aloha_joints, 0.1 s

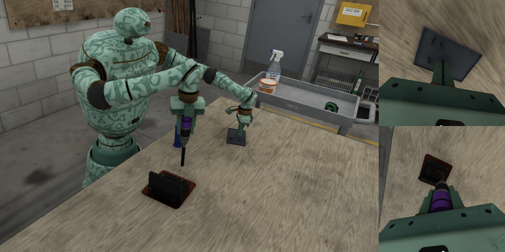R joints 114 35 -79 76 146 -137 -37, 596 -231 266, 1 0 -100, 75 66 1, 35. L joints 82 32 -67 65 106 -111 98, 632 263 28, 0 -2 -100, -55 84 -2, 3. Torso joints 217. Base. Camera 1030 -970 784, -43 75 -50, 84 53 9
[1.424, 0.560, -1.171, 1.140, 1.851, -1.935, 1.716, 0.03, 1.981, 0.605, -1.383, 1.324, 2.544, -2.393, -0.648, 0.32, 0.217, 0.000, 0.000, 0.000]

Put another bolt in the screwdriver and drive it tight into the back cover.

[1.422, 0.556, -1.144, 1.163, 1.975, -1.943, 1.798, 0.00, 2.008, 0.607, -1.406, 1.388, 2.579, -2.378, -0.590, 0.23, 0.217, 0.000, 0.000, 0.000]
